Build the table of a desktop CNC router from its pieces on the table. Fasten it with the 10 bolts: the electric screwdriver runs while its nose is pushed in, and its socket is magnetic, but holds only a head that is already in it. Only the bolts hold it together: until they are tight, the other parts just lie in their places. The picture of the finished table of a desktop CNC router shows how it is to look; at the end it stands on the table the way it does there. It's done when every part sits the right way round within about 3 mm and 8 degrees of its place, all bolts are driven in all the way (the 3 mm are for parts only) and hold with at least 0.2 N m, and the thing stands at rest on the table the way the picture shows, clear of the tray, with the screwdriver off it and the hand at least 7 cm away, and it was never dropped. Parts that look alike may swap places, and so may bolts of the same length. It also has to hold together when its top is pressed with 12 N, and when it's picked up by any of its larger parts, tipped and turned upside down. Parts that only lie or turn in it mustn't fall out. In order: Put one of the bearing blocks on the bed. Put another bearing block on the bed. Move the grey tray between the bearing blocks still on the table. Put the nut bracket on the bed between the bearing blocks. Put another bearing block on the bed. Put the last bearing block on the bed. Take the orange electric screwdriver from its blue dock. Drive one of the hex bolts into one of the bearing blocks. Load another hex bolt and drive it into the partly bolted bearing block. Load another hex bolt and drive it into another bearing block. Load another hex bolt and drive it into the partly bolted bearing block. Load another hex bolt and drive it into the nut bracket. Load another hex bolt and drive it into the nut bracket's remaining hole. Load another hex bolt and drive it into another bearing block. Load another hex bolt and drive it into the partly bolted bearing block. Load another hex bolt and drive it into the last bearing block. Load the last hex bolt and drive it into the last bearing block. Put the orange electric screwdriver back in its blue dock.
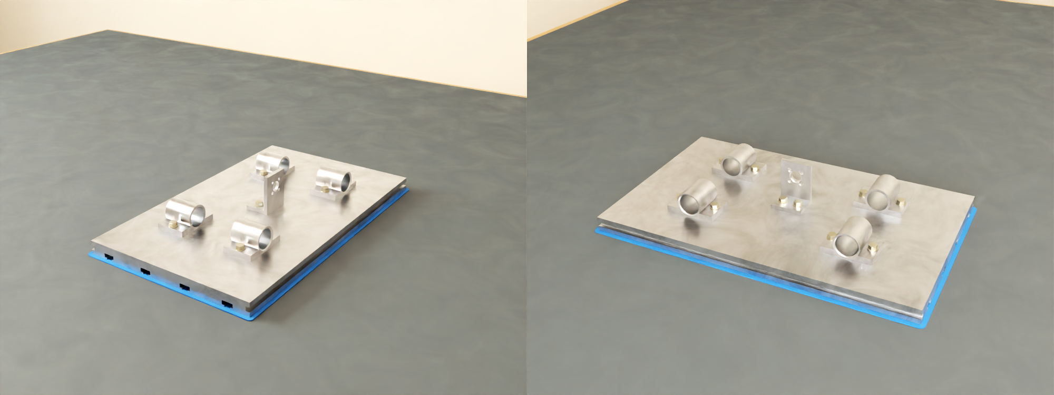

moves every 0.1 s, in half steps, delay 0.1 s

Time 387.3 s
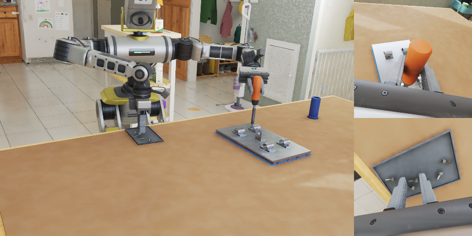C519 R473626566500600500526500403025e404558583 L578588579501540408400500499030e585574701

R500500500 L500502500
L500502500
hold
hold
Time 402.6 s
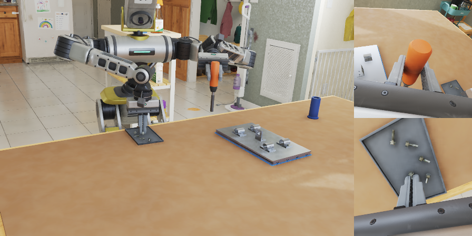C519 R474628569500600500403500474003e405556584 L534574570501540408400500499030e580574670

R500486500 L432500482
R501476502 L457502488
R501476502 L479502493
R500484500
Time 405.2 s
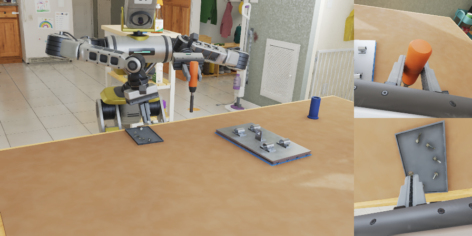C519 R479616569524597501415522452003e395555585 L519574566523540411403500475030e568571648

R544490501488464459500
R546500499485466458500
R544508501483468460500
R545510502480470459500
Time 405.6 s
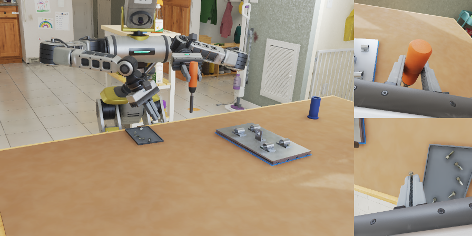C519 R488614569552585503441538429003e389563585 L519575566526540412404500472030e567571647

R545510502476472457500
R544512501475472459500
R542512502472474458500
R544508501471478457500
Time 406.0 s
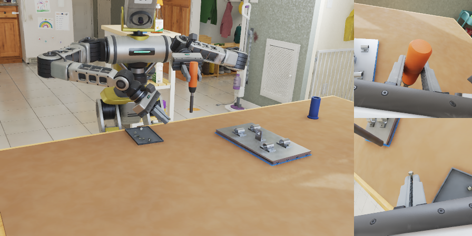C519 R498617570575566504471538412003e387574585 L519575566526540412404500472030e567571647

R546504499469480458500
R547500501468482459500
R545492502468484459500
R542486502469488461500
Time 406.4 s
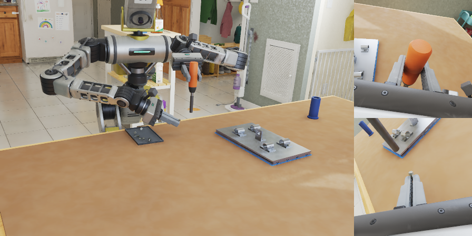C519 R508618570591540505496522403003e389591588 L519575566526540412404500472030e567571647

R537486501472492468500
R531486501480496478500
R521486501488498484500
R514490502494498492500
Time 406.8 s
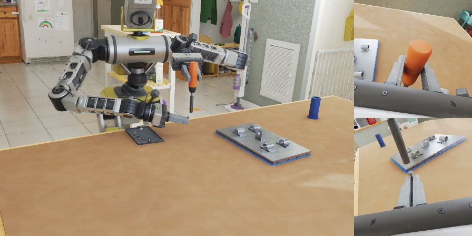C519 R516615570598519506505503400003e395606593 L519575566526540412404500472030e567571647

hold
R503498500
hold
hold
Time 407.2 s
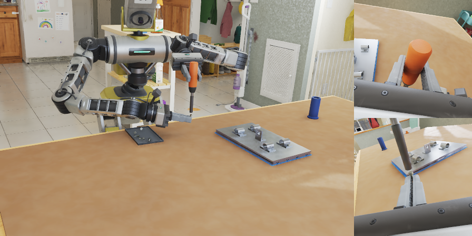C519 R518613570599515506506500400003e397608594 L519575566526540412404500472030e567571647

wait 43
R500496500500506500500
R500492503500514503500
R500488503500514503500
R498488501
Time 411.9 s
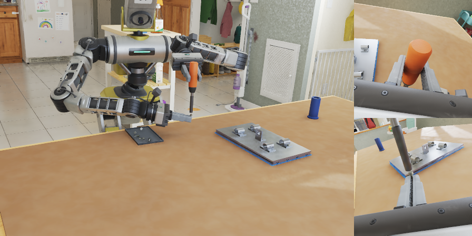C519 R518613570599516501501500400003e395605592 L519575566526540412404500472030e567571647

R500492500500496500500
R500492500500490500500
R500494500500486500500
R501494502499486498500
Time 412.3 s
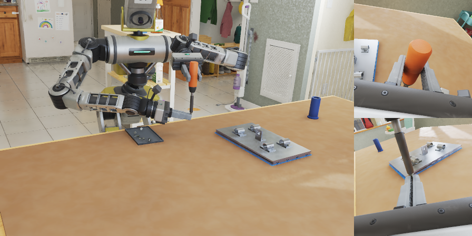C519 R518611570599517502502500400003e395603591 L519575566526539412404500472030e567571647

R501496502499488498500
R501498502500488500500
R501498502502490499500
R500498500
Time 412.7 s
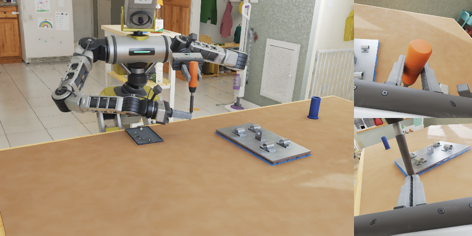C519 R518610570598517512512499401003e398606592 L519575566526539412404500472030e567571647

hold
hold
hold
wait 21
R500498500500500500515
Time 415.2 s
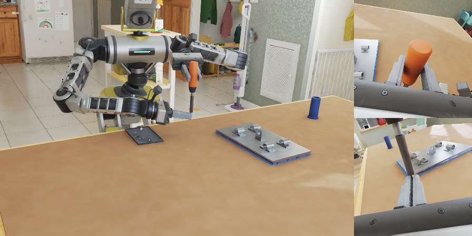C519 R518610570598517513514500401003e399606593 L519575566526539412404500472030e567571647

R500498500500500500511
hold
R498506501 L500494500
R496506501 L503492500
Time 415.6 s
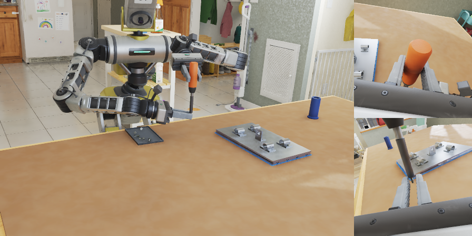C519 R518610570598516513514500401014e399606592 L519575566526540412404500472030e567571647

R490504500 L504486499
R486502498 L509480498
R481502495505500506500 L522470493500502500500
R475504494513500513503 L541464488500506500500
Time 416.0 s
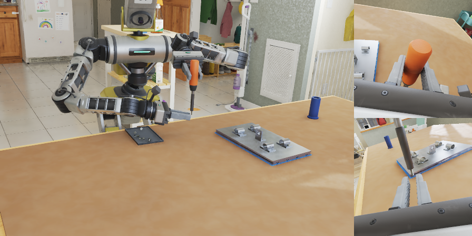C519 R516611570598517513514500401014e397607593 L520573566526540412404500472030e567570647

R470504498522504521500 L564460484500510500500
R466504502531506529495 L582462484500510500500
R463500499536508535500 L593472482499510498500
R462500500540510540500 L597488481499510498500
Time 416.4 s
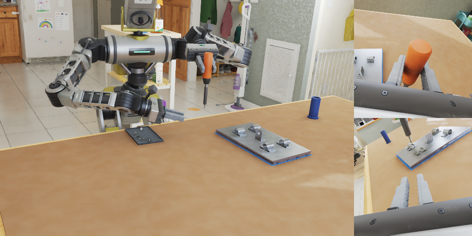C519 R510611570595529515510517402013e392599590 L533565562520540411402500478030e573569655

R460502501538514541500 L600498481498512501500
R458502502536516543500 L597504481498512501500
R457504501536518543500 L596514482499510498500
R456506502535522544500 L593526482499510498500
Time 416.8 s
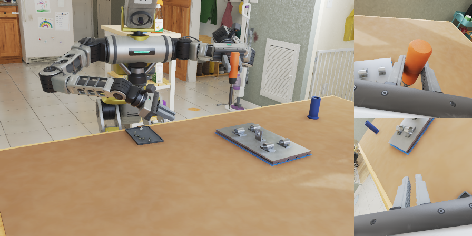C519 R501612570584552518491545411012e388584586 L554564558512540409401500487030e579571666

R457504501532524543500 L590536484500510500500e510508528
R458502502529526543500 L586544485500510500500
R460506501527528543500 L570554488500508500500
R458508498527530543500 L548564490500508500500
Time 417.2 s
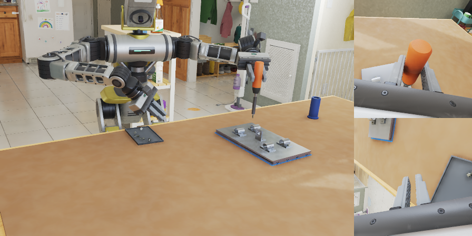C519 R492612570566572519459557428012e388572585 L574571554505540408400500495030e581573672

R458506498524534543500 L528556493
R457508501519534543500 L515548496500502497500
R457510504517534543500 L505534496
R454510503515536544500 L500524500
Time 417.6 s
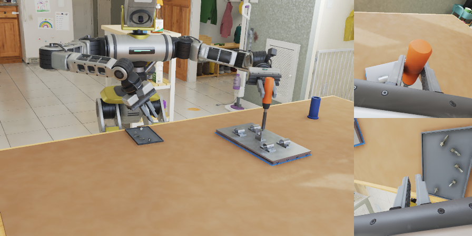C519 R482614570545587520427548452012e390564584 L582584553501539408400500499030e581578674

R456514502512538544500 L498514501
R460516501508540542500 L500508500
R464522500504538540500 L500506500
R468524502503534536500 L500506500
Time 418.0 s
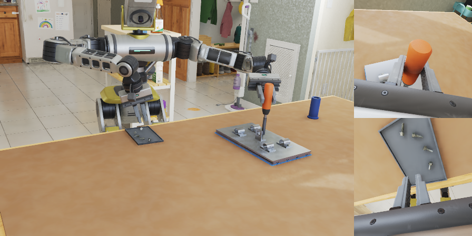C519 R473618570520596519405524481012e394558584 L582588552501540408400501499030e581579674

R476526502502526529500 L500506500
R484524500501518520500e521494501 L500504500
R493520501499510511500 Le504498502
R498512501 L501498502
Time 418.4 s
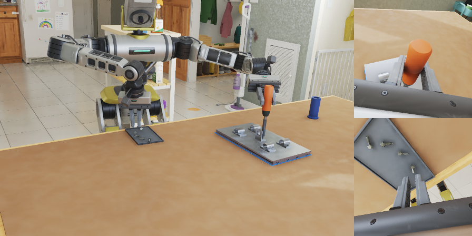C519 R468623570502598518400502501012e399557584 L582590552501540408400501499030e581581674

L502494503498500501500
R500502500500500500500
hold
hold
